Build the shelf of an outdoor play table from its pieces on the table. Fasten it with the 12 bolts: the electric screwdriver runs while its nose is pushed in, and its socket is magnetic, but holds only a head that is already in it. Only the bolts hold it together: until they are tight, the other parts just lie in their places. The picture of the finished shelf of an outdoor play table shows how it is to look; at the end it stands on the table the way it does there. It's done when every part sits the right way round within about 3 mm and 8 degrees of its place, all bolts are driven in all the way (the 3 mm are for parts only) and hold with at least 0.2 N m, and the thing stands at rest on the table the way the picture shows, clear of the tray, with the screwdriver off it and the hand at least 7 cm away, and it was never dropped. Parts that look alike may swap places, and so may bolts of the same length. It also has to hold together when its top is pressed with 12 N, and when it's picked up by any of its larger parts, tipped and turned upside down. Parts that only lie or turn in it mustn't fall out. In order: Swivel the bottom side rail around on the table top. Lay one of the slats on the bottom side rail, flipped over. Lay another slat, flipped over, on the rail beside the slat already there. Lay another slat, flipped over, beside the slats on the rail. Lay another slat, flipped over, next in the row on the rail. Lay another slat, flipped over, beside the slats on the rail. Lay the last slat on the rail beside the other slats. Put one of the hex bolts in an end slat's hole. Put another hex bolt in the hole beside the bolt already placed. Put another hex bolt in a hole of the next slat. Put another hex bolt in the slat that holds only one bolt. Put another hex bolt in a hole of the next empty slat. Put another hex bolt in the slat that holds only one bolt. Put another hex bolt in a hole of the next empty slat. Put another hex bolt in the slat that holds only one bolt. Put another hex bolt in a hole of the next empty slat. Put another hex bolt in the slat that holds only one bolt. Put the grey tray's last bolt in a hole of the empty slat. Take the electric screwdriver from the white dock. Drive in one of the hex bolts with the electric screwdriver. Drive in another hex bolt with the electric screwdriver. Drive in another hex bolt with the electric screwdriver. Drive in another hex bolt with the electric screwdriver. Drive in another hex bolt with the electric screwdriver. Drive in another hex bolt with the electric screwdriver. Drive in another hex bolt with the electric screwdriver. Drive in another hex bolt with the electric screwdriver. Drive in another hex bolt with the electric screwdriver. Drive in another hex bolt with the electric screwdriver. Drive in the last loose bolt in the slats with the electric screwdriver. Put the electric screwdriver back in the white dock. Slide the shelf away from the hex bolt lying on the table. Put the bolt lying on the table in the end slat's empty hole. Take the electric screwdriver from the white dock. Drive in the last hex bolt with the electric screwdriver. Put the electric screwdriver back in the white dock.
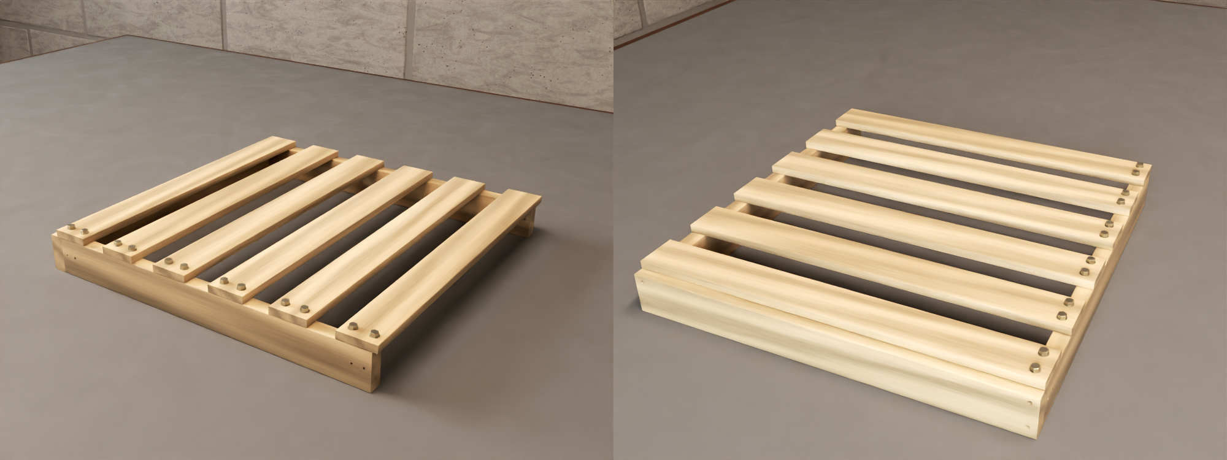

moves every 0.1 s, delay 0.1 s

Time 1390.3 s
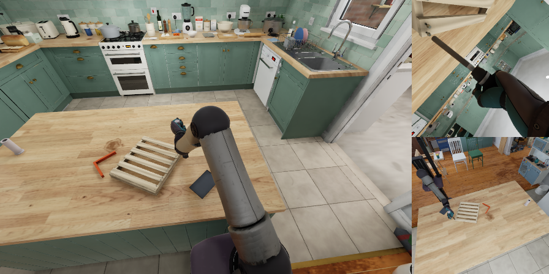C545 R468650429539509592408513538000t535564602i520538567m505537568r491533563l478531561e503567328

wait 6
Rm500508489r499510489
hold
hold
hold
hold
hold
Rm499508488
hold
Rr498510490
hold
hold
hold
hold
Rm500508488r499510490
Ri502510492
R501500499
R500502499
R500503499m501508489
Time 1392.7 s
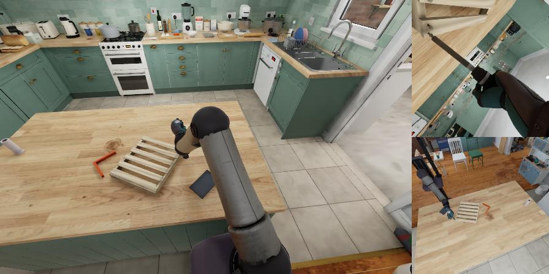C545 R468651429539509592408513538000t535564602i521538567m505537568r491533563l478531560e503568328

R500503499
R501503499i501510491
R501503499
R501504499
R501504499
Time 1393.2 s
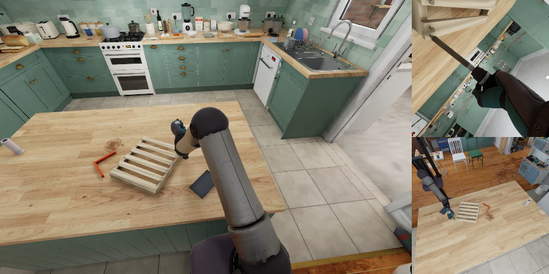C545 R468652429539509592408513538000t535564602i520538567m506537568r491533563l478531560e502569329

R502504499
R502504500i500510492m500508488
hold
Rr499511491
R501504499
